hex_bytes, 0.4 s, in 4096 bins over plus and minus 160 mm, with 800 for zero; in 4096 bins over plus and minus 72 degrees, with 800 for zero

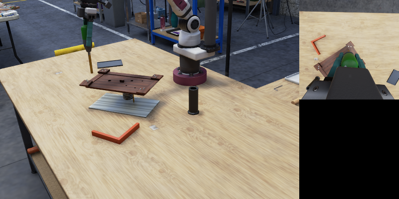R -276 367 1277, -18 98 -11, -47 1 88, 37. Camera 667, -3 45 89, 100 6 0

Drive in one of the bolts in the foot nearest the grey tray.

5BEAB98087D48008BAA87
